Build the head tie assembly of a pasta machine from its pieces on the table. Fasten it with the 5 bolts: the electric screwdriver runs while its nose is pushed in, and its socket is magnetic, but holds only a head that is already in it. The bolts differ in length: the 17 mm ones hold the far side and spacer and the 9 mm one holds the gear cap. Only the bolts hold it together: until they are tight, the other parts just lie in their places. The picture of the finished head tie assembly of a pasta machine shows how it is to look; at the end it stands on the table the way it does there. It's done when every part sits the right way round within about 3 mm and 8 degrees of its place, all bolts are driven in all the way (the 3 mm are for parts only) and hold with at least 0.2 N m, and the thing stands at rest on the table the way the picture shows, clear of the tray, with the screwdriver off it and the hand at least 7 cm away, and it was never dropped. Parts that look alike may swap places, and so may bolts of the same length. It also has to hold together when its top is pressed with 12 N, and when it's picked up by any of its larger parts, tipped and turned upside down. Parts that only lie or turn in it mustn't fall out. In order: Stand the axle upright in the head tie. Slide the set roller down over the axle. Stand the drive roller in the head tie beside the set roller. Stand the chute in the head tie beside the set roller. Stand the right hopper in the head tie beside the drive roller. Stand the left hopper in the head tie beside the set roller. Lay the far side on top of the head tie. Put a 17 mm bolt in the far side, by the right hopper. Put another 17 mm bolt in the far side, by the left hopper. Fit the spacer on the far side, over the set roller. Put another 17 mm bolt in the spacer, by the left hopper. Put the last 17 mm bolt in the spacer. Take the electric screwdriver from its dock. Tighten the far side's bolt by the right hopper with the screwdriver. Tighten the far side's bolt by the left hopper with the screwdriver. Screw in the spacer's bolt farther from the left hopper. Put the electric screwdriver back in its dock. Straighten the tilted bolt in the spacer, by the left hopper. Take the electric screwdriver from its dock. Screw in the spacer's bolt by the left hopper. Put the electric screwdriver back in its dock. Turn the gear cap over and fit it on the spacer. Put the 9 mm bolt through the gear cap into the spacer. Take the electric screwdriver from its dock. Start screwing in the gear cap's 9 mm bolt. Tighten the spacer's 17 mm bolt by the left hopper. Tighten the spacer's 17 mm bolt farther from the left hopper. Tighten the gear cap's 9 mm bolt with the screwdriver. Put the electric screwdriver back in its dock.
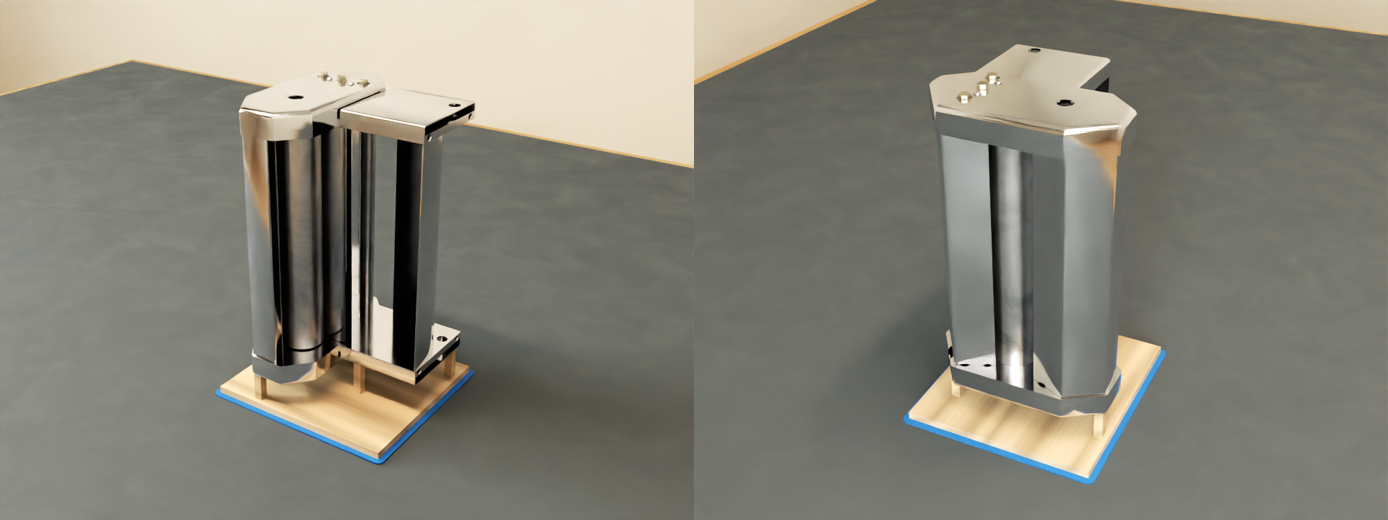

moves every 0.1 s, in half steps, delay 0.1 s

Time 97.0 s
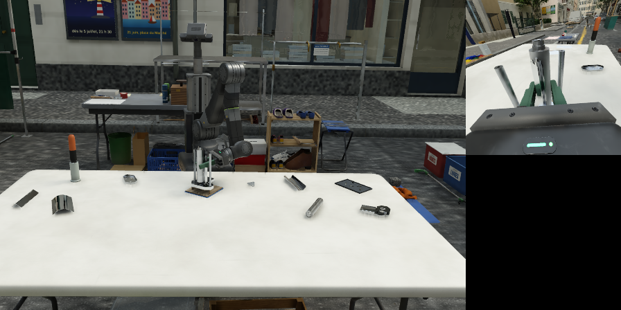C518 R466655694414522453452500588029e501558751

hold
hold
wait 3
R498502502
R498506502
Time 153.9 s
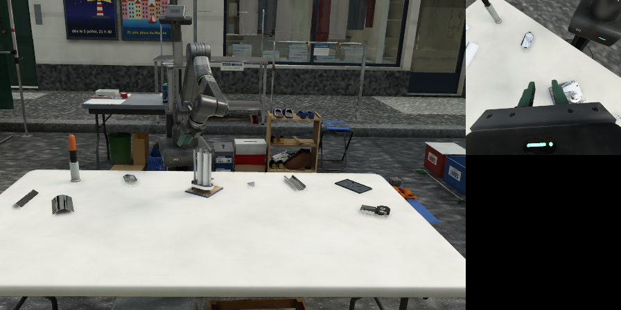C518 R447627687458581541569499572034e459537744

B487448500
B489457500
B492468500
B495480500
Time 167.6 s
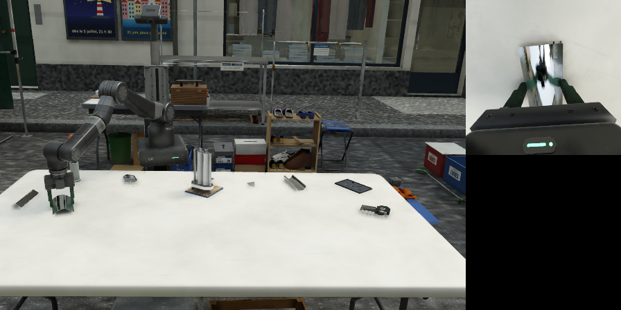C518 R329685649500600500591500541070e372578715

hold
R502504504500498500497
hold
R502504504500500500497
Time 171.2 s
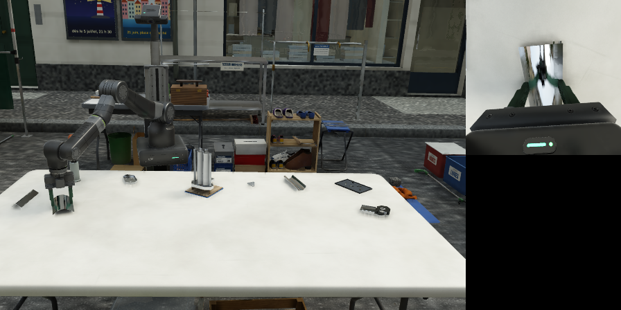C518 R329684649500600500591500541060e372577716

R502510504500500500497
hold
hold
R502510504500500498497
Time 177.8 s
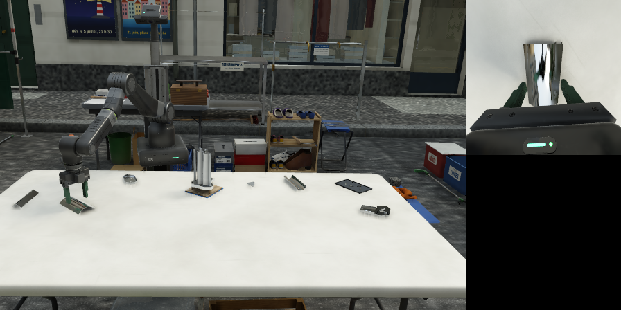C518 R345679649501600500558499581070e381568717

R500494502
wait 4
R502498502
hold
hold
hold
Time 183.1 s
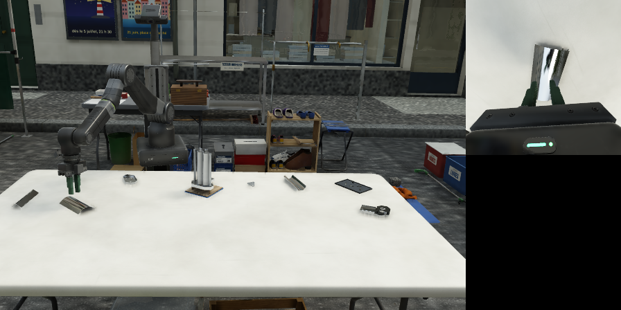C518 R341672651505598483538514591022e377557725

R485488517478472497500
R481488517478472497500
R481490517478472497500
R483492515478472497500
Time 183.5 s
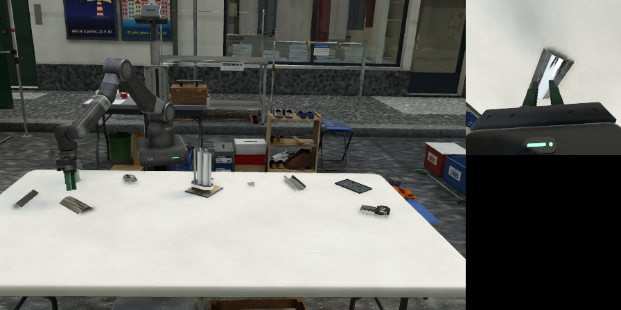C518 R338670654511595470521527594022e373554729

R483492517480472497500
R483492517480472497500
R483492517478472497500
R483494519478472497500
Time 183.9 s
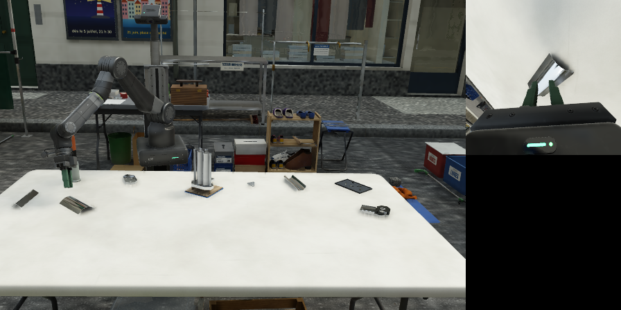C518 R334668656520589459503542591022e367553734

R483494519478472497500
R483494519478470497500
R485494519478470497500
R485494519478472497500
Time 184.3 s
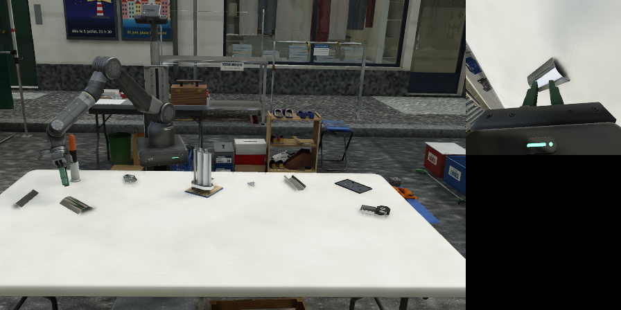C518 R330667660534579449483558579022e357555738

R485494519478472497500
R485496519480470497500
R487498517480470497500
R491498515478472497500
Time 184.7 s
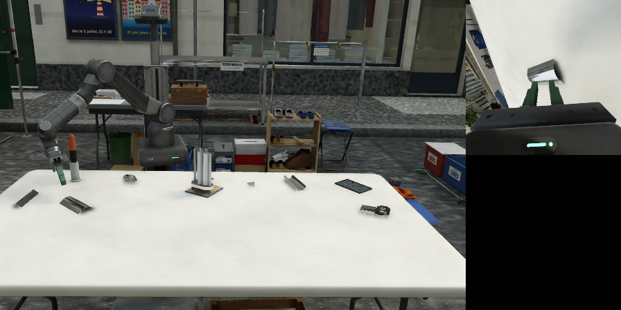C518 R326667664545571446470569566022e350558740

R493500512478474497500
R497500510482476497500
R498502508484478497500
R504504504488482497500
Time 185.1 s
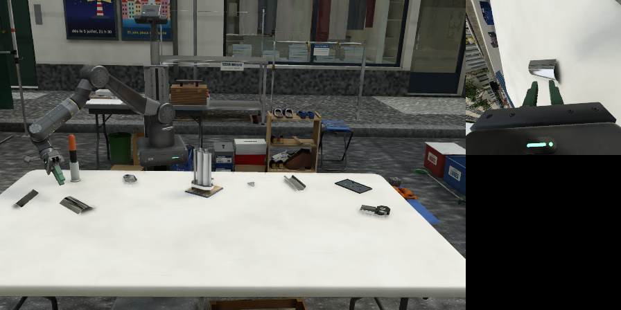C518 R325667666558561446459579545022e343566741

R508510498492490498500
R510512495494494500500
hold
R502500502500500500500
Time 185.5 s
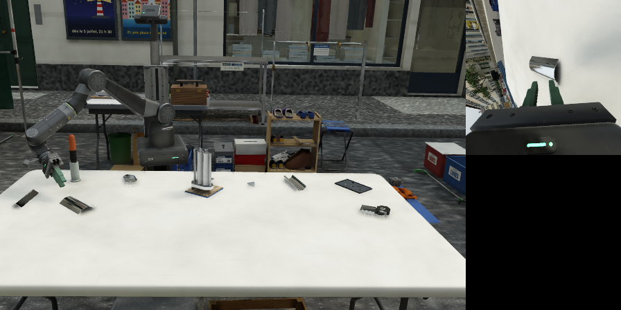C518 R326669666563557447457582537022e341569739

R500496502
hold
hold
hold
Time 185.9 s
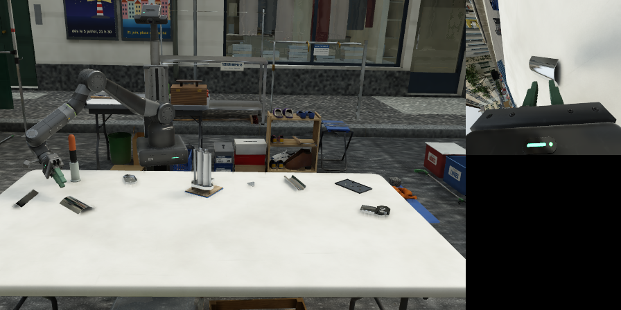C518 R326669665563557447457582537022e341569739

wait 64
R504508500
R510522499
R514532497
R514538495498502500500
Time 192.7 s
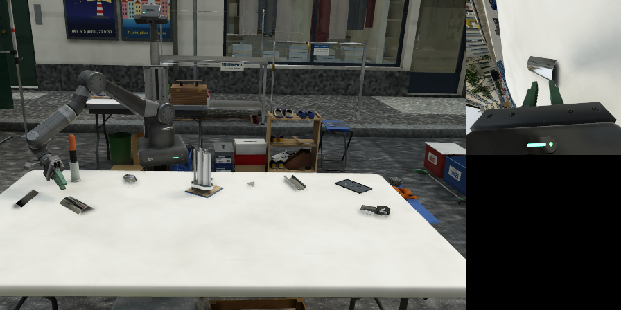C518 R327672665563557447457582537022e341570738

R512534495
R510526497
R506516500
hold
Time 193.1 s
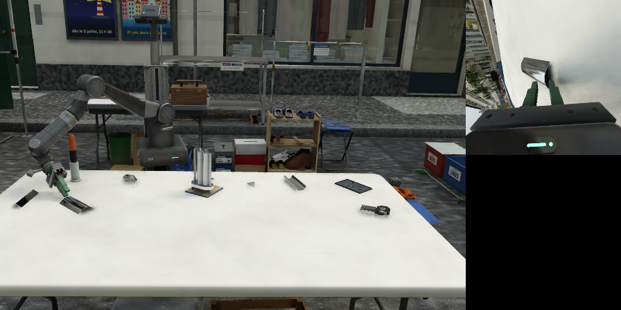C518 R329680664562557446457582537022e341575736

hold
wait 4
R502498500
R502502500
R500504500
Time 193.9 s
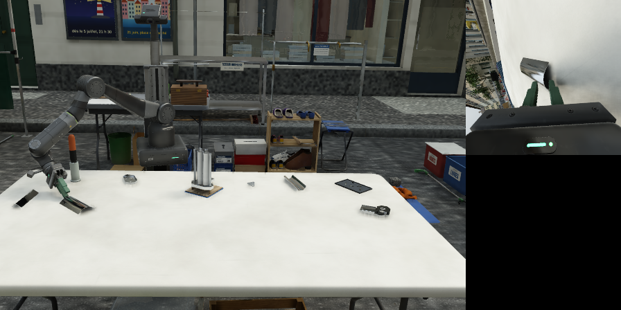C518 R329680664562557446457582537022e340575736

R500504502
R500504502
R500504502
R500504502
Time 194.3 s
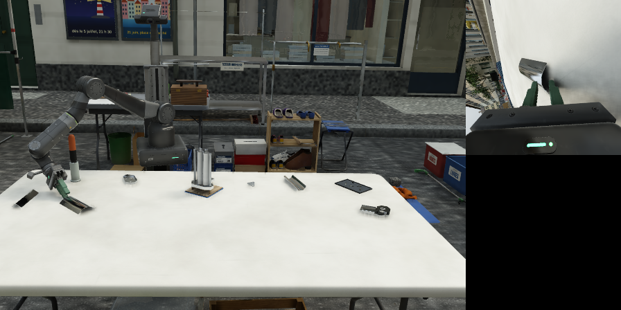C518 R329682664562557446457582537022e340577735

R502504502
R502498502
hold
hold
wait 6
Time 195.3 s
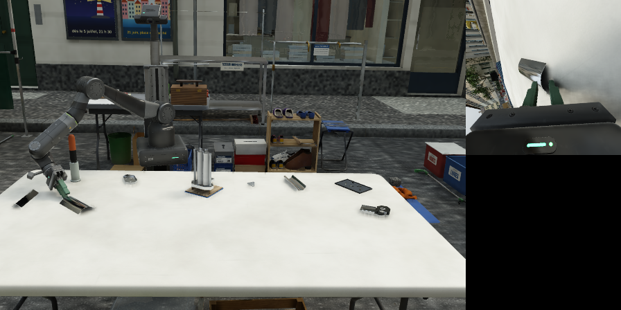C518 R329682664562557446457582537022e340577735

R504498500
R510496495
R514496491
R514498491
R514498491502500500500
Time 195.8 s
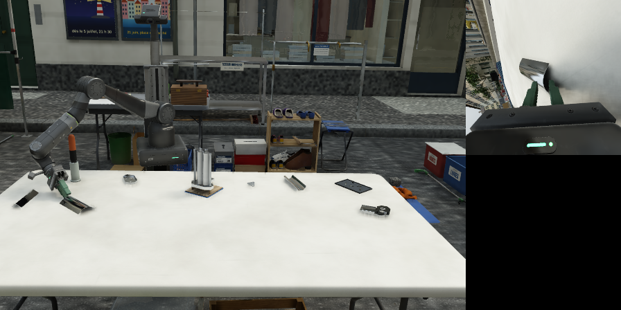C518 R331681662562557446457582537022e341576735

R514498491
R510498493
hold
hold
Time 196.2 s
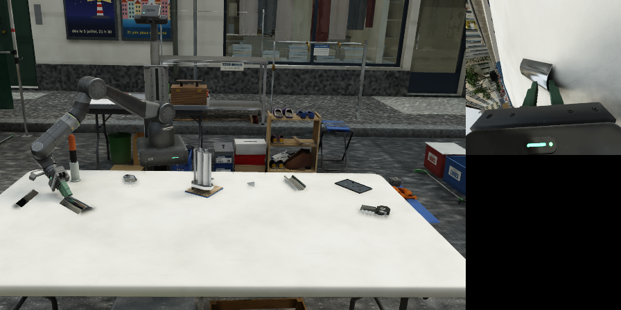C518 R333682660562557447457582538022e343576733

R502496502500500500497
hold
hold
R500498502498500500497
hold
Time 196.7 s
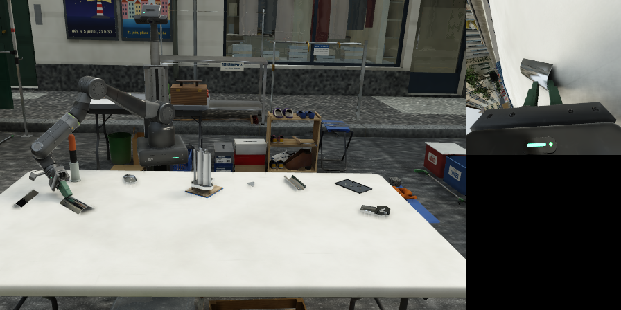C518 R333681660562557447457582538019e343576733

R500498504500500500497
hold
R502498502500500500497
hold
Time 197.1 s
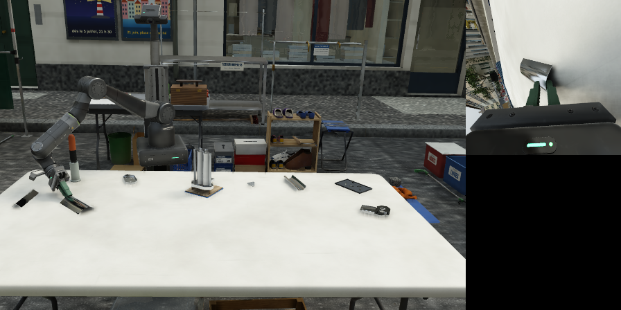C518 R333681660562557446457582538013e343576733

R502498502500500500497
hold
hold
hold
hold
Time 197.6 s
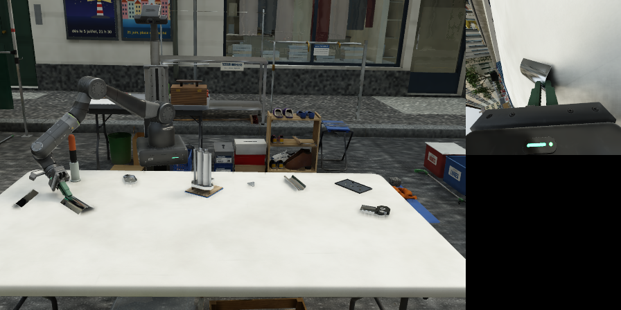C518 R333681660563557446458582538008e343576733

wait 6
R502490500496500498500
R502482500492500492500
R502480500491500490500
R502482498491500490500
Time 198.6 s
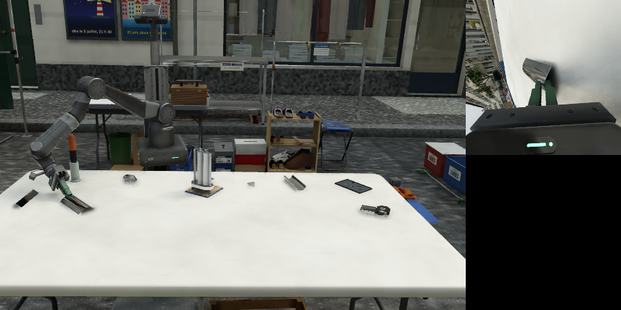C518 R333680660564553445460585535007e342577734

R504480498491500490500
R504480500491500490497
R506480500491500490500
R506482498491500490500
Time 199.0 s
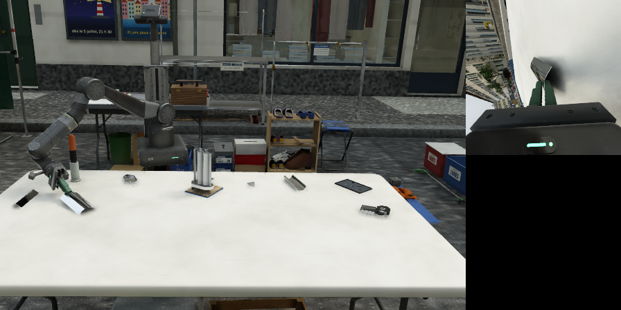C518 R333676659568545442467589530005e340577735

R506482498491500490507
R506482498491500490500
R506482498491500490507
R506482498492500492500
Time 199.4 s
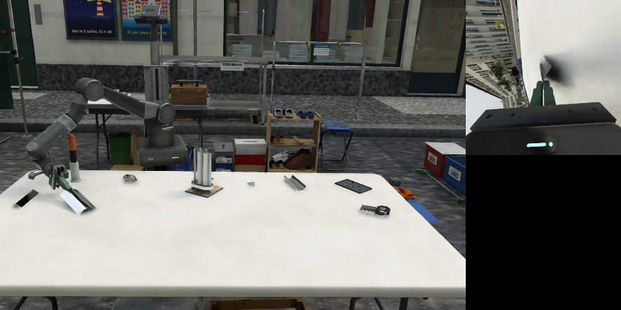C518 R335672658571535439474594523003e338579735

R504490500496500494500
R502496502
hold
hold
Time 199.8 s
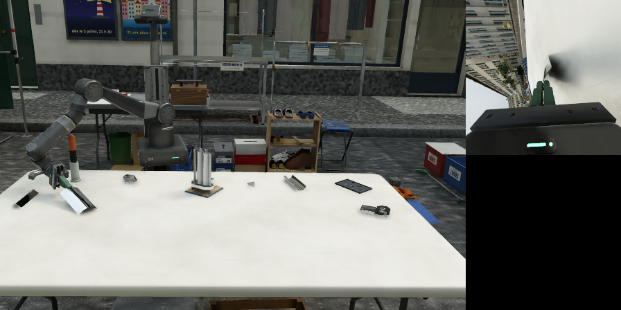C518 R335670658572531438477595521002e338579736

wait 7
R502496502500500500490
R502490502
R502482502
R502476502
R502474502
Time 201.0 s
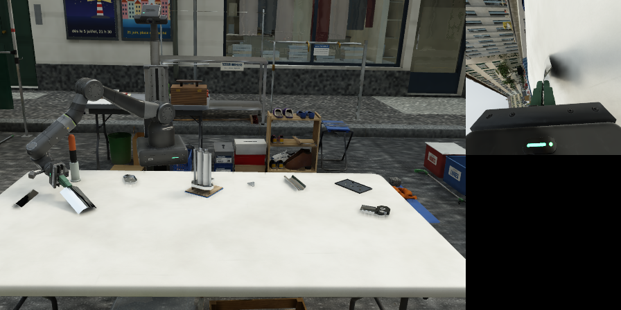C518 R335668658572531438477595521002e339577736

R500482502
R500492502
hold
hold
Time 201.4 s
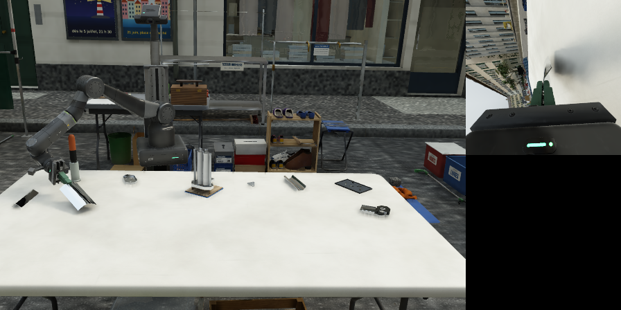C518 R335666658572531438477595521002e339576737

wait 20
R502492502498498500500
R502478504498496502500
R506466506496494504500
R515464511492488506500
R527466516491480511500
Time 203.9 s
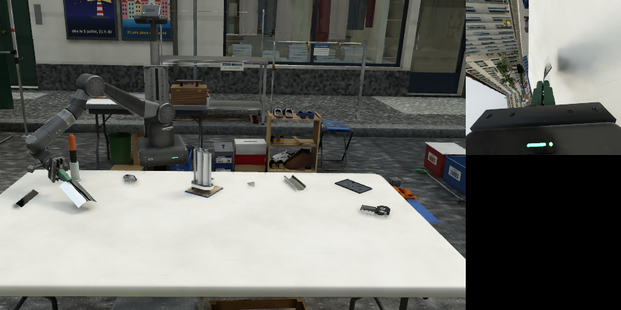C518 R336662658573531439475595519002e340573737

R539466524489474515500
R550466529487472515500
R558468537485472515500
R562470540485470517500
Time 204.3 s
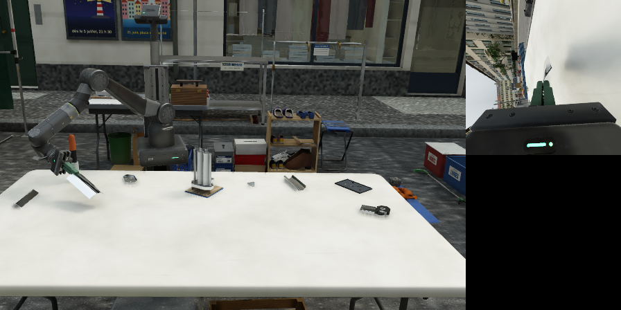C518 R345654664580535452462593504002e347564738

R569470542485470517500
R571472542487470517500
R573476544487470517500
R575476546487470517500
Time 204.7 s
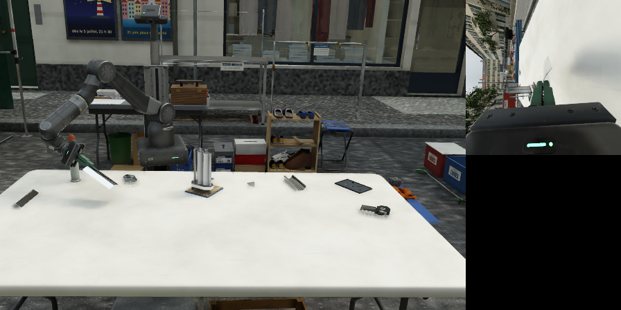C518 R358649671584540464453587487002e354556739

R577476546487470517500
R577478546485470517500
R577480546485470517500
R579480546487470517500
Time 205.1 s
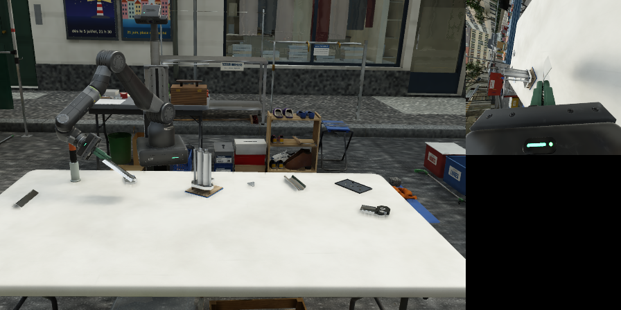C518 R374645681585548478447578467002e365546742

R579480546487470517500
R579482546487470515500
R579482544487470515500
R579482544487470517500
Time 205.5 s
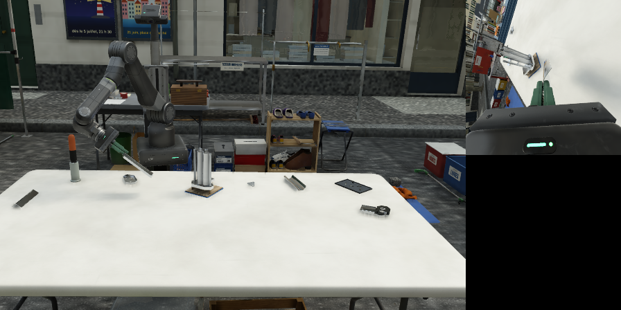C518 R391641690581557492447567447002e378536747

R577482544487472517500
R577482544485472517500
R577484544485470517500
R577486544487470517500
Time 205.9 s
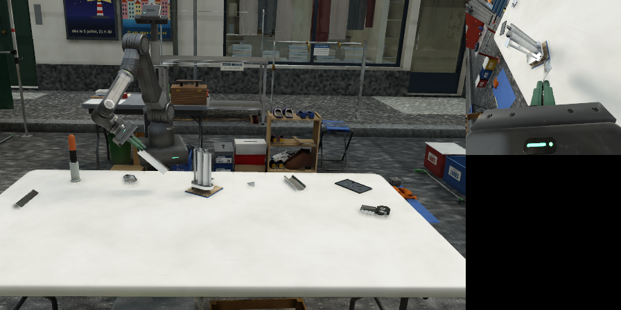C518 R408638699574567502453554430002e392527754

R577488542487470517500
R576488540487472515500
R574486538487472515500
R572486534487470517500
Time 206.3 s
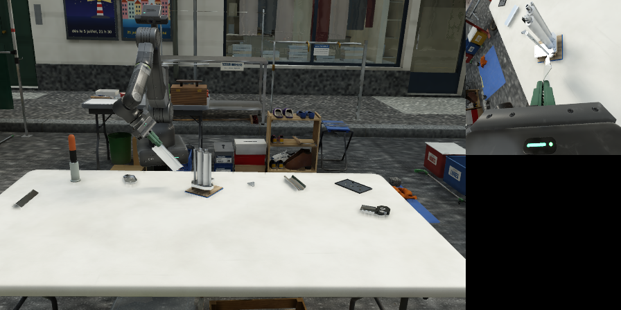C518 R425635708563577510464541416002e404521764

R574488532485470517500
R574490532487472515500
R570490530487472515500
R568492526487470517500
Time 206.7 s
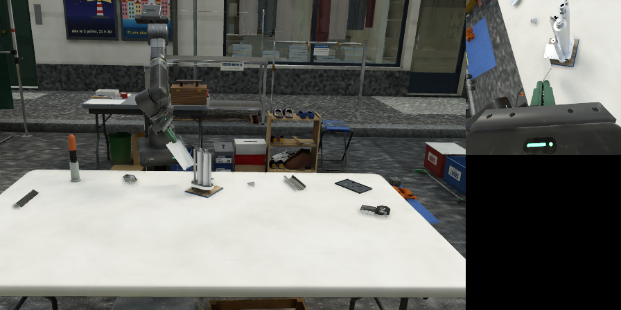C518 R441633715550586514480528406002e413517774

R566494524485470517500
R561496520487472515500
R557496515487472515500
R552498505487472515500
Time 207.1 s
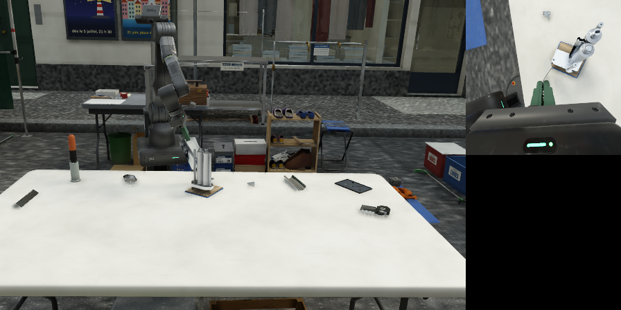C518 R456632721533593515501515401002e421516781

R544502497487472515500
R531506486489476513500
R518512469492484508500
R510516459494490504500
